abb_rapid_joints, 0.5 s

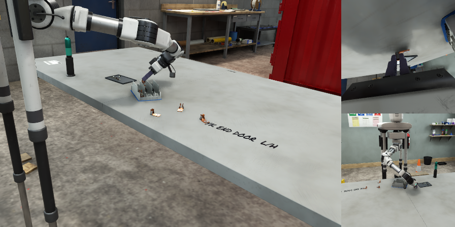R joints 40 81 -107 68 -46 77 77, 768 76 788, -35 61 -71, -87 -50 0, 9. Torso joints 646. Base. Camera -193 -1081 1210, 65 65 -38, 72 -69 4
MoveAbsJ [39.7,81.4,-106.6,68.3,-45.9,76.8,77.0], vmax, fine, tool0;
g_MoveTo 9.0;
Set_torso [646.1];
Set_base [0.0,0.0,0.0];

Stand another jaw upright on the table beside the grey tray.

MoveAbsJ [40.0,81.1,-106.8,68.4,-46.0,76.4,77.1], vmax, fine, tool0;
g_MoveTo 24.0;
Set_base [0.0,-0.1,0.0];
